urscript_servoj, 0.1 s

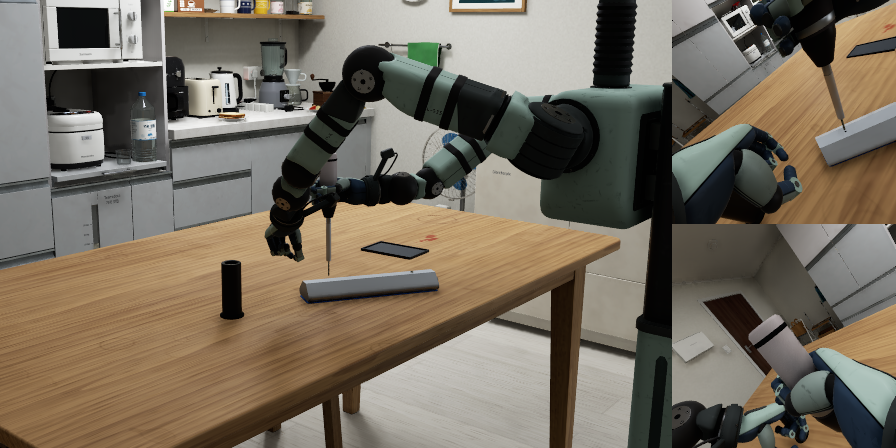R joints 90 6 48 73 -37 13 11, 585 168 996, -8 100 -2, 100 8 0, 0, tips 13 43 99, 17 45 104, 4 34 99, -9 39 99. L joints 118 25 3 86 -21 -8 -26, 589 232 864, -8 -30 -95, -96 27 0, 3, tips 15 -28 90, 16 -51 91, 5 -37 62, -8 -34 55. Torso joints 720. Base. Camera -524 1474 1326, 61 -76 -23, -78 -63 1
servoj([1.5665, 0.1079, 0.8320, 1.2730, -0.6534, 0.2284, 0.1927]) # right
rq_move(255) # right
set_thumb([0.013, 0.043, 0.099]) # right
set_index([0.017, 0.045, 0.104]) # right
set_middle([0.004, 0.034, 0.099]) # right
set_ring([-0.009, 0.039, 0.099]) # right
servoj([2.0575, 0.4398, 0.0538, 1.4976, -0.3674, -0.1470, -0.4604]) # left
rq_move(246) # left
set_thumb([0.015, -0.028, 0.090]) # left
set_index([0.016, -0.051, 0.091]) # left
set_middle([0.005, -0.037, 0.062]) # left
set_ring([-0.008, -0.034, 0.055]) # left
set_torso([0.720])
set_base([0.000, 0.000, 0.0000])

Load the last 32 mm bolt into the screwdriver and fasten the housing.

servoj([1.5692, 0.1138, 0.8271, 1.2796, -0.6547, 0.2279, 0.1892]) # right
set_thumb([0.018, 0.067, 0.084]) # right
set_index([0.016, 0.021, 0.090]) # right
set_middle([0.004, 0.035, 0.100]) # right
set_ring([-0.009, 0.035, 0.098]) # right
servoj([2.0582, 0.4399, 0.0535, 1.4991, -0.3675, -0.1460, -0.4609]) # left
rq_move(247) # left
set_middle([0.005, -0.037, 0.061]) # left
set_ring([-0.008, -0.034, 0.054]) # left
set_base([0.000, 0.000, -0.0001])
